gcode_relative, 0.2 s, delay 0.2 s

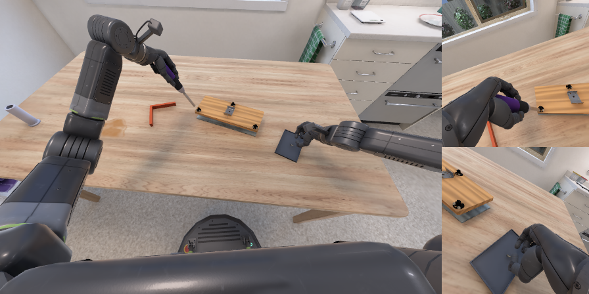R 449 -348 40, 5 21 -98, 98 -22 1, 3, tips 17 34 106, 18 60 108, 6 43 74, -9 40 65, -21 39 59. L 633 141 221, -5 -35 -94, -100 6 3, 23, tips 15 -26 124, 23 -64 125, 7 -65 125, -11 -43 56, -22 -42 51. Base. Head -3 53. Camera 107 -6 560, 53 -3 -85, -6 -100 0

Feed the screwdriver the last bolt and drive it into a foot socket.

T1 G91 G1 X-0.6 Y-0.5 Z0.5 A0.5 B0.2 C0.1 S1.9
T2 G91 G1 X0.0 Y0.0 Z0.0 A0.0 B0.0 C0.0 S8.1
